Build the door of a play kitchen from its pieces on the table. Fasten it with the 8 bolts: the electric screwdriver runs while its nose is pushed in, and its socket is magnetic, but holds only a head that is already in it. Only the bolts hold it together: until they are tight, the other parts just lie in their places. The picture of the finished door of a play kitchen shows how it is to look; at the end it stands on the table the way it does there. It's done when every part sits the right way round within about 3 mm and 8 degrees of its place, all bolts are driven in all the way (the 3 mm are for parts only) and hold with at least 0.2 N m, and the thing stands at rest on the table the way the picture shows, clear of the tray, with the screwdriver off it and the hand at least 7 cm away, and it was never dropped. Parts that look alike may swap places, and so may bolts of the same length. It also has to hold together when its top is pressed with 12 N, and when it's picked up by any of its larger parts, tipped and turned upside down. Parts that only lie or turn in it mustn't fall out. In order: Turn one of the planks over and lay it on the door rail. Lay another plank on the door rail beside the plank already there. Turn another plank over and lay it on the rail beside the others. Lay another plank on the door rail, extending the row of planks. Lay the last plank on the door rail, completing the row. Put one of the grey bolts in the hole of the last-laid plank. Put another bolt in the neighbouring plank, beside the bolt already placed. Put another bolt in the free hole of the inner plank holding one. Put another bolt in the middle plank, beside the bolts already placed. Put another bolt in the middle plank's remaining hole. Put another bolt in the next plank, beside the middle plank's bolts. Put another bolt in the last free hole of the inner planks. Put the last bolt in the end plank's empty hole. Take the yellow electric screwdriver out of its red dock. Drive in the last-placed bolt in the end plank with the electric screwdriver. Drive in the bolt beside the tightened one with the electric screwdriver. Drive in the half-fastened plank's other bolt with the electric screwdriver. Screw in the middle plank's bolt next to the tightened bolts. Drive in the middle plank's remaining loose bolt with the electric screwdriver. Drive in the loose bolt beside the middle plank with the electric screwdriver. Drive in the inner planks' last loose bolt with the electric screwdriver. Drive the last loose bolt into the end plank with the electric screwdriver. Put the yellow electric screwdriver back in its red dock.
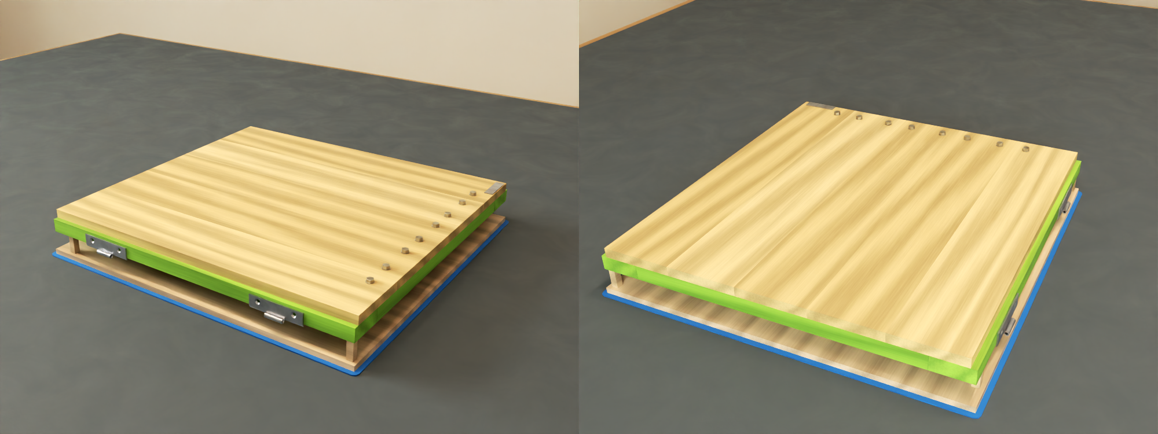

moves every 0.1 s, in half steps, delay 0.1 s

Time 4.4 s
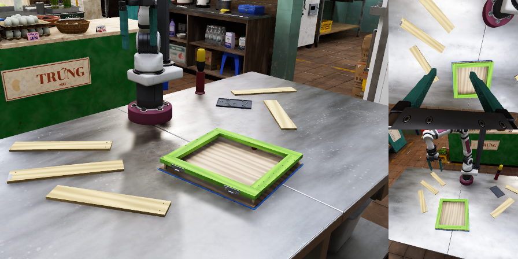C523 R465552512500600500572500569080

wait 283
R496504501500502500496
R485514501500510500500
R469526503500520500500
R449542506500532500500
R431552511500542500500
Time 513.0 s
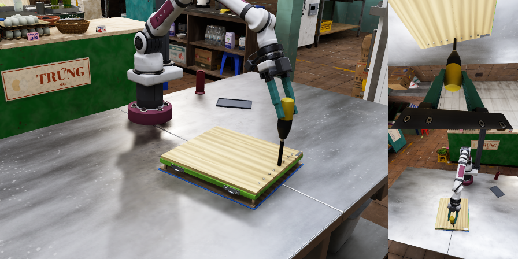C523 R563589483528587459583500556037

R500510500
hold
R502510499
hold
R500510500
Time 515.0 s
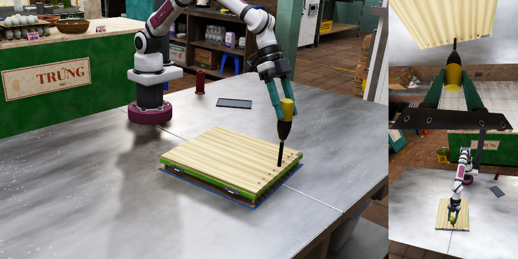C523 R563589483528587459583500556037

hold
hold
hold
hold
R500510500
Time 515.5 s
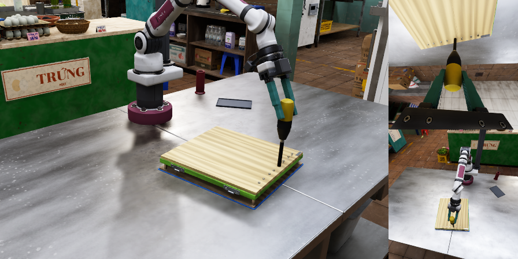C523 R563589483528587459583500556037

R500496500
R499480498
R501476502
R505472509
R513482517
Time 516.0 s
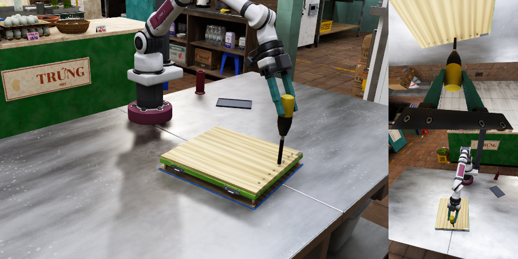C523 R563586484528587459583500556037

R517490522
R516496520
R512500515502498499500
R507500508
hold
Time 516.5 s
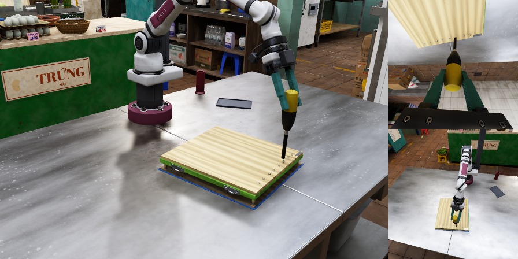C523 R566585488528587460583499556037

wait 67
R499500498
R499502498
R499502498
hold
hold
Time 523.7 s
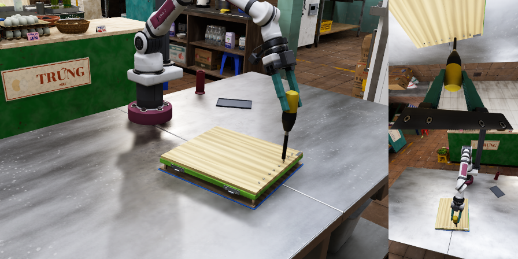C523 R566586488528587460583499556037

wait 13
R502500499
R502502499
R500504500
R501504502
R500504500
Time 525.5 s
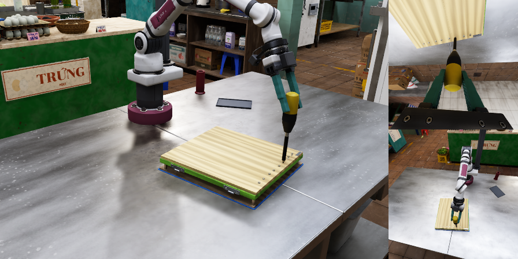C523 R567586488528587460583499556037

R500504500
R500504500
hold
R500504500
hold
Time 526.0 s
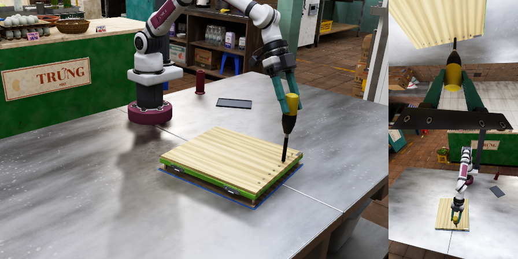C523 R566587488528587460583499556037

hold
hold
hold
hold
hold
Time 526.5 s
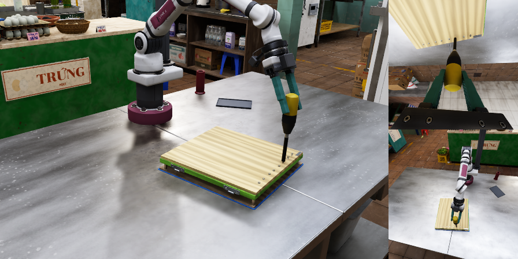C523 R566587488528587460583499556037

hold
hold
hold
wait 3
R500508500
R500510500
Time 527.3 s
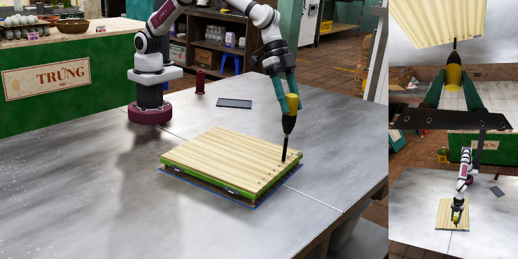C523 R566587488528587460583499556037

R500510500
hold
R502510499
R502510499
R500512500
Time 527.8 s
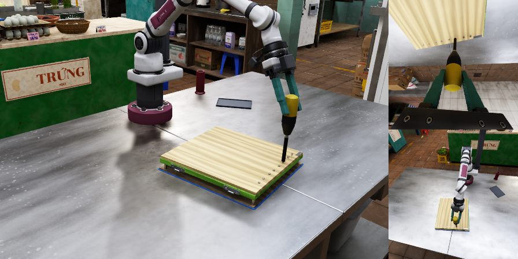C523 R567588488528587460583499556037

hold
R500512500
hold
hold
R502512499
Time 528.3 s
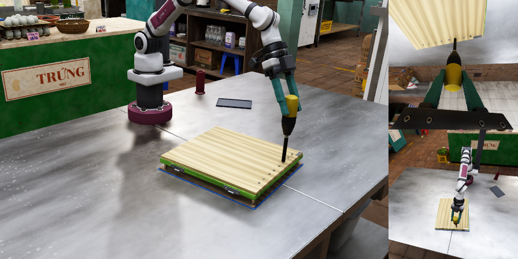C523 R566588488528587460583499557037

hold
R500514500
hold
R500512500
hold
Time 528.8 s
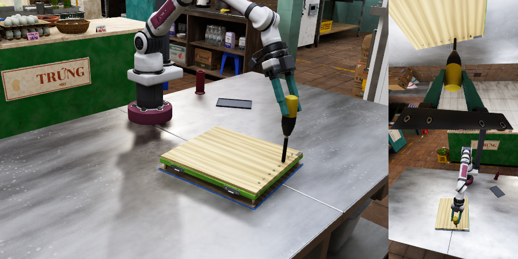C523 R566589488528587460583499556037

hold
R502512499
hold
R500514500
R500512500
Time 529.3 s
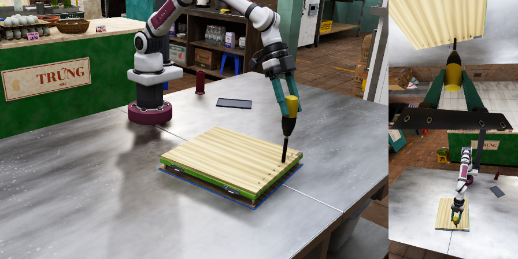C523 R566589488528587460583499557037

hold
hold
R502512499
hold
R500514500
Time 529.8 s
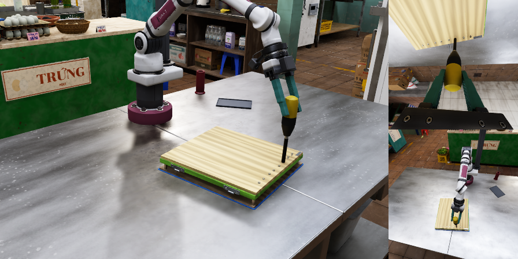C523 R567589488528587460583500556037

R500512500
hold
hold
R500512500
hold
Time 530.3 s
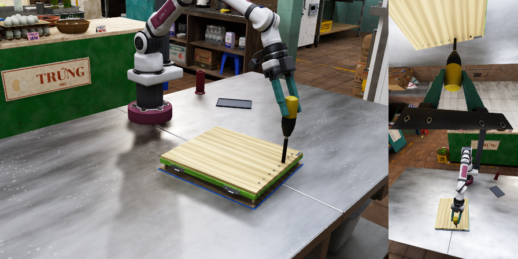C523 R566589488528587460583499556037

R502514499
hold
R500512500
hold
hold
